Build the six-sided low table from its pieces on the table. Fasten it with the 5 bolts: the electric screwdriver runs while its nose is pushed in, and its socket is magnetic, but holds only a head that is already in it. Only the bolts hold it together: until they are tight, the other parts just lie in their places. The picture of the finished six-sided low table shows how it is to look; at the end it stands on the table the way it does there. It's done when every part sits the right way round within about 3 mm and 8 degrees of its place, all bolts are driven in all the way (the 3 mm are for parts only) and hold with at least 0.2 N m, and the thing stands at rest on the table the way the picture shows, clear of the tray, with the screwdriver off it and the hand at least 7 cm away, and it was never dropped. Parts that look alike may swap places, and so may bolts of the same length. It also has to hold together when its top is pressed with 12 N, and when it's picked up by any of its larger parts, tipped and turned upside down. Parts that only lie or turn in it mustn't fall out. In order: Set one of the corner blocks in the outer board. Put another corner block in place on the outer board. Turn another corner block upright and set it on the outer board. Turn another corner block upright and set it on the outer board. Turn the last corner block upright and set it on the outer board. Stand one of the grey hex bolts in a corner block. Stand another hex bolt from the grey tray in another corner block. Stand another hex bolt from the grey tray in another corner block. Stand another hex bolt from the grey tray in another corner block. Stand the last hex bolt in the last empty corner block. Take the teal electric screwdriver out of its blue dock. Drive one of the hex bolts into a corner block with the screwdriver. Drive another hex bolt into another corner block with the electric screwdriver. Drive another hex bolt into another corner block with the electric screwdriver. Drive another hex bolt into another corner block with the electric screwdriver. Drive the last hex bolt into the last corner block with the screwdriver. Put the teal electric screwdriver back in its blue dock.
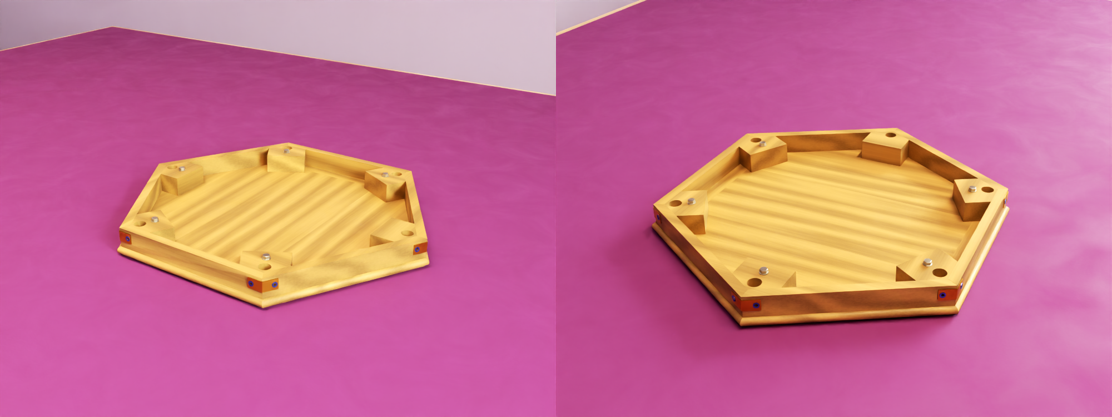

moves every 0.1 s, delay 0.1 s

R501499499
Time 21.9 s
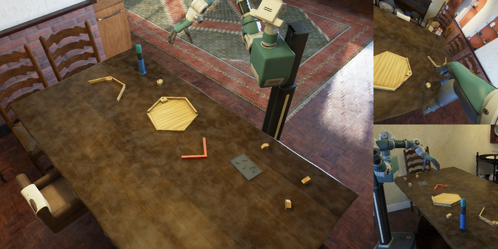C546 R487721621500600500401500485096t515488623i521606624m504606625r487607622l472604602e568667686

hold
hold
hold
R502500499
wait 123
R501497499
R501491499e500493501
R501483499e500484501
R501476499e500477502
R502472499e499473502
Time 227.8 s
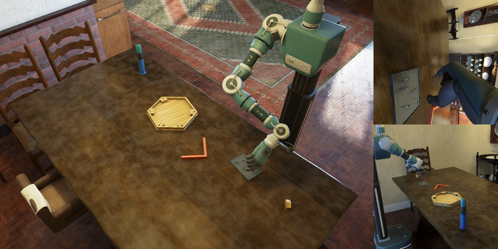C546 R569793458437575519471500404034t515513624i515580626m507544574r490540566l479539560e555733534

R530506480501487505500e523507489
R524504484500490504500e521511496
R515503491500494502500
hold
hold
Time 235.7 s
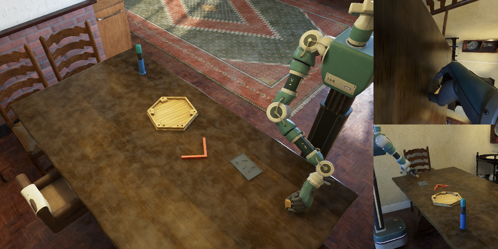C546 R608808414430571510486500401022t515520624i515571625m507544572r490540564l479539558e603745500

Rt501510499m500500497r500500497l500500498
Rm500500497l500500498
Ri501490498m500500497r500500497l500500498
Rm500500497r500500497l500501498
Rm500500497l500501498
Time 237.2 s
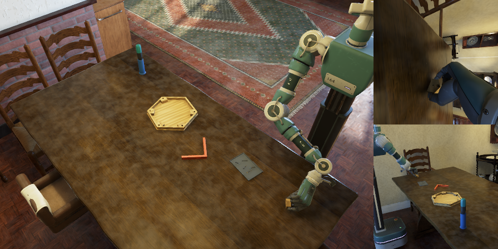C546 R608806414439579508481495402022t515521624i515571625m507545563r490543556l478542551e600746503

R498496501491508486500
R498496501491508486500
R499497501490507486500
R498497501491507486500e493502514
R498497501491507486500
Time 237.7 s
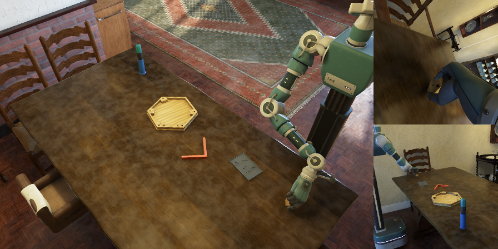C546 R607804414464593499464485408022t515521624i515571625m507545563r490543556l478542551e597748512

R498498501491507485500
R499500502491507485500
R498499501490507486500
R499500502491508486500
R498500502491508486500e498503514
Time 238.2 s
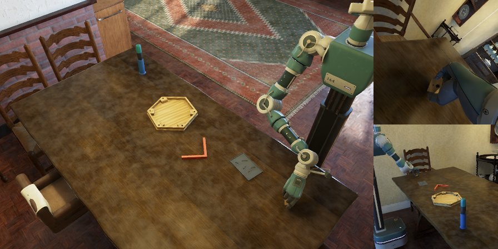C546 R607804414489598485448482417022t515521624i515571625m507545563r490543556l478542551e596751521

R499500501490507486500
R498500501490507486500
R499501502491507486500
R498502502491507486500
R499502502491507485500
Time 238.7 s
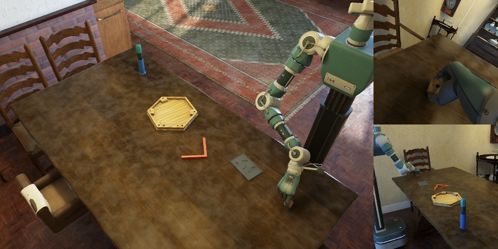C546 R606804414511594469433484428022t515521624i515571625m507545563r490543556l478542551e597753529

R499502502491507485500
R499503502491507486500
R499505502491508486500
R499505502491508486500e508505511
R499504502491507487500
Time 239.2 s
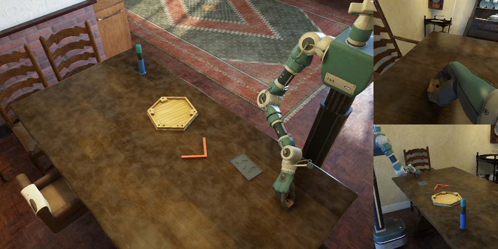C546 R606805415530582451421493440022t515521624i515571625m507545563r490543556l478542551e601756536

R499504501492505489500
R500504501494504492500
R501504501497503495500
R502503500t500506499i501493499
R501501500499501499500t500502500i500498500
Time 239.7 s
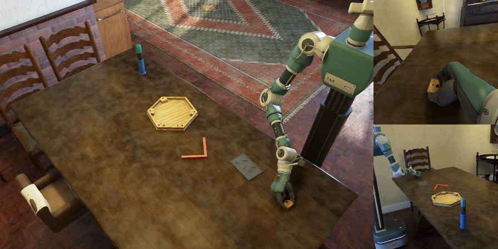C546 R606807415538571441416500446022t515521624i515571625m507545563r490543556l478542551e605758538

Rt500499500i500501500
R501501500t500499500i500501500
Rt500498500i500502500
Rt500497500i500503500
Rt500493500i500507500m500499503r500499502l500499501
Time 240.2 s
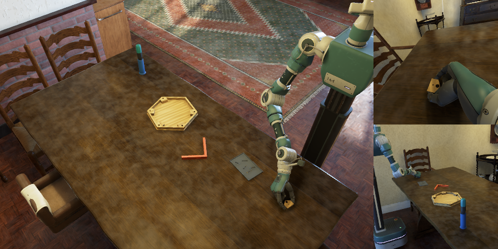C546 R606807415538570440415500447026t515519624i515574626m507545563r490543556l478542551e606758538

Rt500495500m500499506r500497503l501497503
Rr500498506l500499504
Rm500500506r500499504l500499503
Rm500500506r500500503l499501504
Rr500500502l500499504
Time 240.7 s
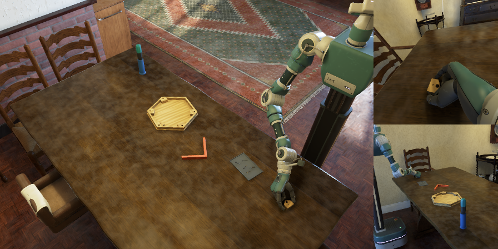C546 R606808415538570440415500447034t515513624i515580626m507544569r490540561l478540555e606758538

Rr500500504l501499504
hold
hold
Rr500500501
Rm499500501
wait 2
R501499500501500501500
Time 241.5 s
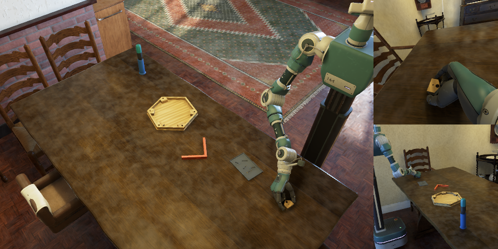C546 R606807415538570440415500447034t515513624i515580626m506544574r490540566l479539559e606758538

R501498499504500503500
R502496498507500504500
R503495497510500506500
R504496497512500508500
R504497497514499510500
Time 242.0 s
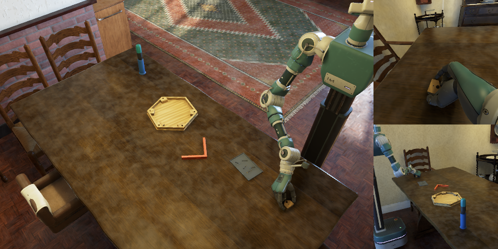C546 R606806414531581450415500447034t515513624i515580626m506544574r490540566l479539559e604757534

R504497496516499510500e495495476
R504497496516500510500
R504498496516500510500
R504498496516500510500
R504498496516500510500
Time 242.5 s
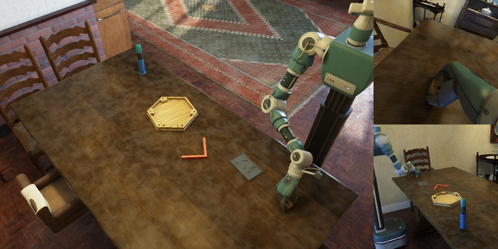C546 R607806413515596476415500447034t515513624i515580626m506544574r490540566l479539559e604755521

R504499496515500510500
R503501497514500509500e505491472
R503501497512500508500
R502501498509500506500
R502500499505500503500
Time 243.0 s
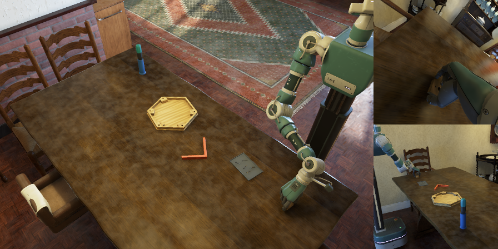C546 R607806412502600498415500447034t515513624i515580626m506544574r490540566l479539559e607752509

R501499500
hold
Rt500503500i500497500
Rt500505500i500495500
Rt500505500i500495500
Rt500504500i500494500
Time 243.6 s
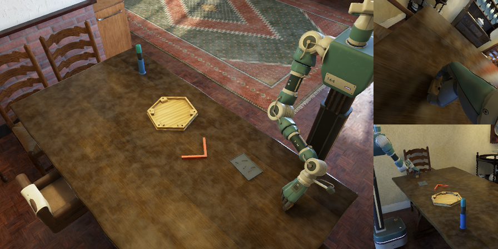C546 R607806412500600500415500447028t515517624i515577626m506544574r490540566l479539559e608751507

Rt500504500i500494500
Rt500504500i500494500
Rt500504500i500494500
Rt500502499i500496499
Rt501506499i501492498m500500498r500500499l500500499
Rt501510498i502489497m501500497r500500497l500500497
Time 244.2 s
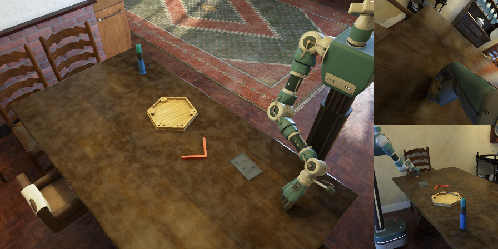C546 R607806412500600500415500447023t515519624i515572626m506544574r490540566l479539559e608751507

Ri501490498
Rt501511498m500500497r500500497
Rm500500497r500500497l501501498
Rm500500497l501501498
Ri501490498m500500497r500500497l501501498
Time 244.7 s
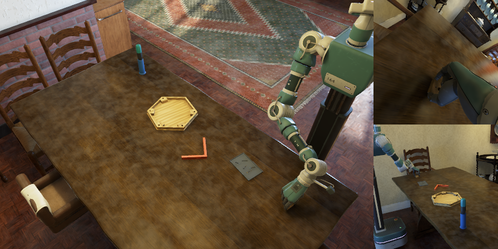C546 R607806412500600500415500447022t515520624i515571625m506544569r491540561l479539556e608751507

Rm500500497r499500497l500500498
Rm500500497l500500498
Rm500500497r500501498l500500498
Rm500500497r500501498l500501498
Rt500510498m500501498
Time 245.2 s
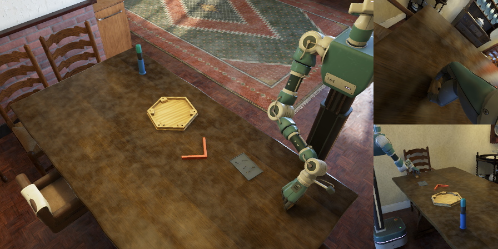C546 R607806412500600500415500447022t515520624i515571625m506544565r490541558l479540552e608751507

Rm500501498r500501499
Rl500501499
Rr500502499
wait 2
R501493500
R501481501
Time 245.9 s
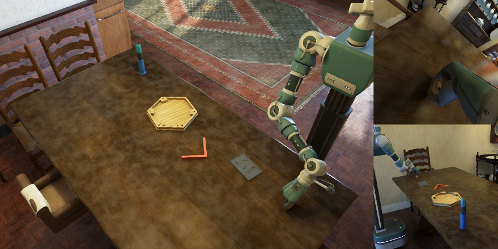C546 R607806412500600500415500447023t515520624i515571625m506545562r490543556l478542551e607751507

R495472505
R485470513500501500500
R475474521500503500500
R467481527500507500500e477498522
R463487531500508500500
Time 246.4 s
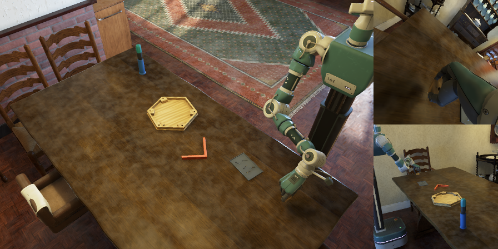C546 R600793419500600500414500449023t515520624i515571625m506545562r490543556l478542551e599751514

R462489532501508500500
R462491533501507500500
R462491532500507501500e480495528
R460491532500507501500
R460490532500507500500
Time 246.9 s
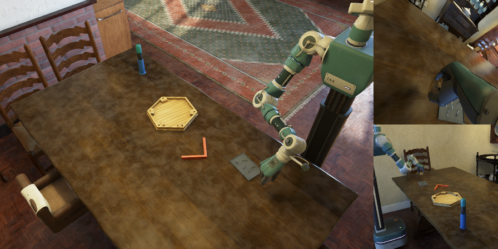C546 R579788436500600500407500462023t515520624i515571625m506545562r490543556l478542551e589749530

R461491534501507500500
R463493535501507500500e484490531
R465494537500507500500
R466495538500508500500
R468497540501509501500
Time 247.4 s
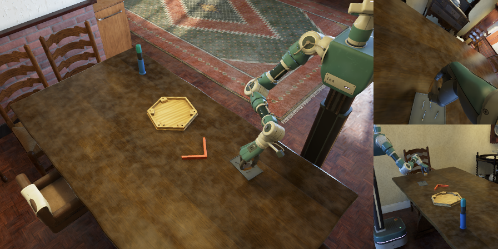C546 R560784453500600500404500473023t515520624i515571625m506545562r490543556l478542551e583745543

R470499542501509501500
R471500543500508500500e493486536
R472501543500508500500
R472500544500508500500
R472499543500508500500
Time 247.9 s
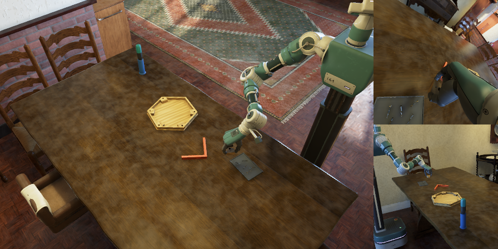C546 R543784475500600501401500488023t515520624i515571625m506545562r490543556l478542551e580739561

R471499543500508501500
R471500543501508501500e496480529
R471499543501508500500
R470498543500508500500
R471499543500508500500
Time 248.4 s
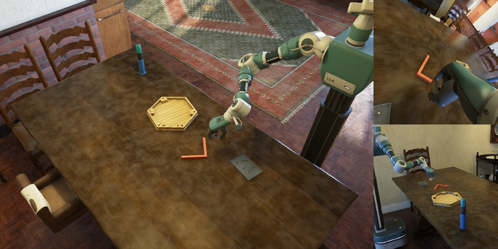C546 R528784499500600501400500503023t515520624i515571625m506545562r490543556l478542551e579730577

R471499543500508500500
R472498543500508500500
R472498543500508501500e498479518
R472499544500509501500
R472500544500509501500
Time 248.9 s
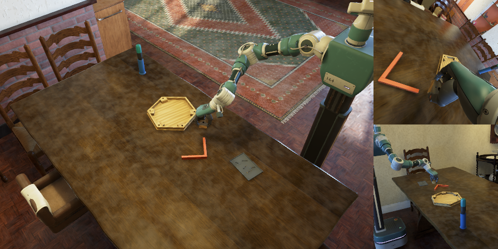C546 R510784524500600500402500519023t515520624i515571625m506545562r490543556l478542551e578718590

R475502545501509500500
R476504546501508500500
R479506547500508500500
R483508548500507501500
R485510549500507501500
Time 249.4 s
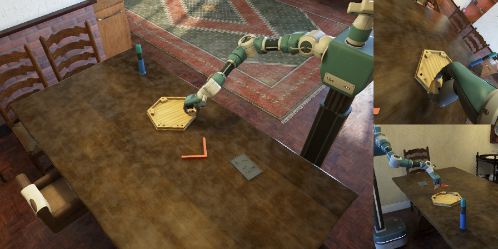C546 R497786548501600500406501534023t515520624i515571625m506545562r490543556l478542551e579711595

R487512549500508500500
R487513549500508500500e501496502
R488513549501508501500
R488512547501508501500
R489512544500507500500
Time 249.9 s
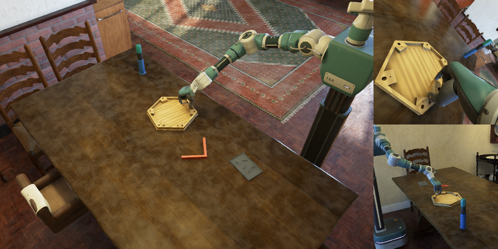C546 R489793575500600501412500547023t515520624i515571625m506545562r490543556l478542551e580710597

R490510538500506500500
R493508531501505501500
R496505520501504501500
R499501509
hold
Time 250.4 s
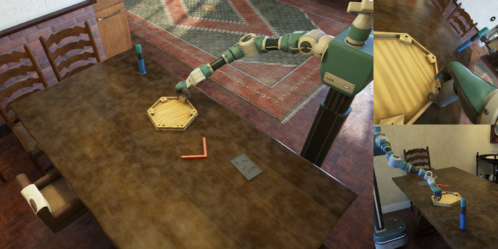C546 R485798591501600501416500555023t515520624i515571625m506545562r490543556l478542551e580713594

hold
hold
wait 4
Rt500510499
R503502500499500499500
R503507501500500498500
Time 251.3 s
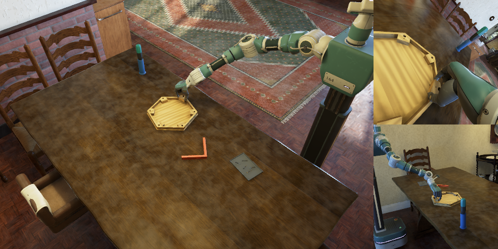C546 R485798591500600501416500555023t515520624i515571625m506545562r490543556l478542551e580713594

R503510501
R503509500
R503506500
R503504501
R503503502
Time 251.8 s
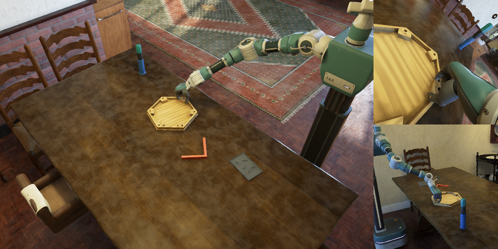C546 R486803592502600501416501555023t515520624i515571625m506545562r490543556l478542551e580717592

R503502502
R503501502
R503500502
R503500501
R503500501
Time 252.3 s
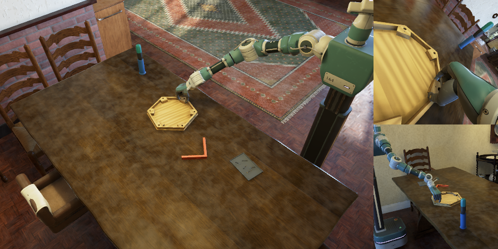C546 R486804592502600501416501555022t515521624i515571625m506545562r490543556l478542551e580717592

R503501501
R503502501
Rt500509498i501490498
Rt500509498i501490498
hold
hold
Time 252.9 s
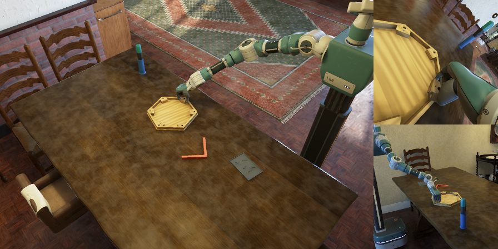C546 R486805593502600501416501555018t515524624i515568625m506545562r490543556l479542551e580718591

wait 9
R502500500
hold
R502501499
hold
Rr499500500
R502500500
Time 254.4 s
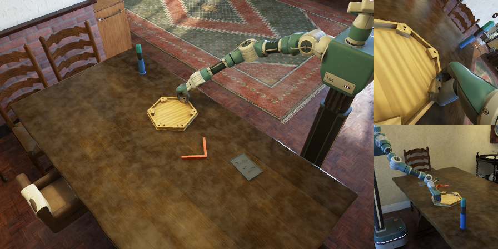C546 R486806593502600501416501555018t515524624i515567625m507545562r490543556l478542551e580718591

hold
hold
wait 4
R501499499
R501499498t501507499i501493499
R501499498t500502500i500498500
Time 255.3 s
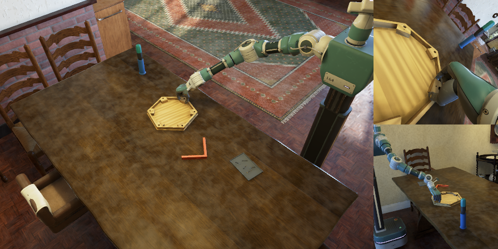C546 R486806593502600501416501555018t515523624i515567625m506545562r490543556l478542551e580718591

Rt500499500i500501500
Rt500499500i500501500
Rt500498500i500502500
Rt500498500i500502500
Rt500494500i500507500m500499502r500499501l500499501
Rt501496500i501507500m500499506r500499505l500499504
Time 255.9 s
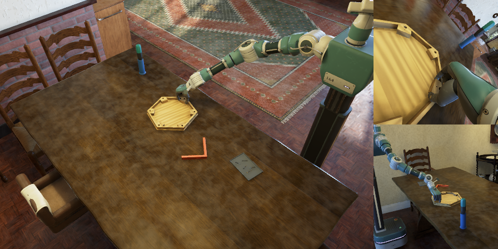C546 R486806592502600501416501555023t514520624i514571625m507545562r490543556l478542551e580718591

Rr501497507l500498506
Ri501504500m500500506r501498507l500498506
R501497499t500498500i500505500m500500506r500499505l500499504
R500488497t500497500i500505500m500500505r500500503l500500503
R498478495i500503500
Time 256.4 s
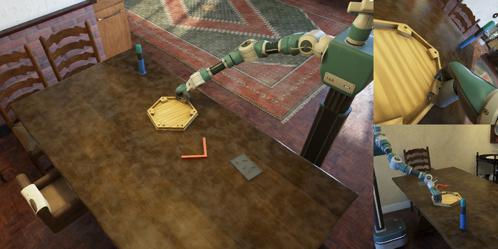C546 R485804592502600501416501555031t515516624i515580625m507544573r490540565l478539558e580718591

R499472496t500498500m500500502r500500501
R500474497i500499500
R501483499
hold
hold
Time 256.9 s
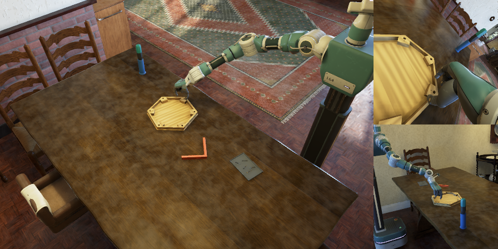C546 R485795591502600501416501555033t515514624i515580625m506544574r490540566l478539559e579711595

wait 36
Rt500498500i499502500
Rt500493501i499508501
Rt500484501i499517500
Rt500478499i500520499
Rt501481498i501517498
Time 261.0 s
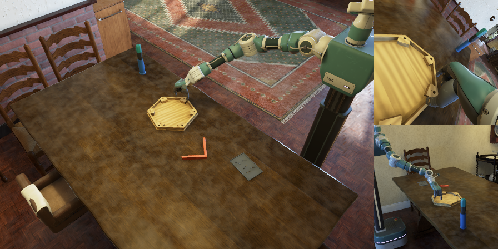C546 R485795590502600501416501555056t515499625i514597626m506544574r490540566l478539559e579712595

hold
hold
Rt500499500
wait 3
R502498499
R502499494499499500500
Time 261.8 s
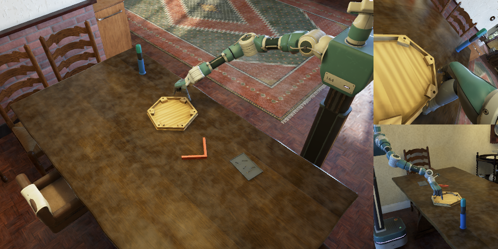C546 R485795590502600501416501555071t515488623i515604624m506544574r490540566l478539559e579711595

R501500484499497500500e496501496
R501502470499493500500
R502502457499490500500e494503491
R506504444499487500500e493503489
R508503433499484501500e491502488
